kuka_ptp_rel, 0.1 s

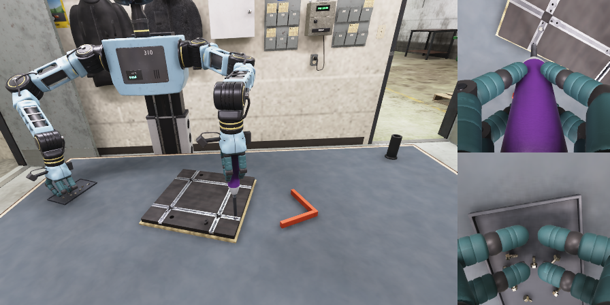R joints 58 61 -93 102 -122 62 -10, 430 -293 7, 11 -6 -99, -48 -88 0, 6, tips 19 -11 109, 19 11 109, -19 11 109, -19 -11 109. L joints 78 42 -77 54 80 -89 22, 593 369 184, -1 0 -100, -98 -19 1, 11, tips 19 13 130, 19 -13 129, -19 -9 129, -19 10 129. Torso joints 729. Base. Camera 1162 385 548, -89 -4 -46, -2 100 -5

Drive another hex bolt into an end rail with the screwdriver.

R: PTP_REL {A1 0.19, A2 -0.28, A3 -0.49, A4 -0.50, A5 0.06, A6 -0.42, A7 -0.02}
L: PTP_REL {A1 -0.11, A2 -0.11, A3 -0.01, A4 -0.19, A5 -0.03, A6 0.14, A7 -0.07}
L: GRIP(0.0)
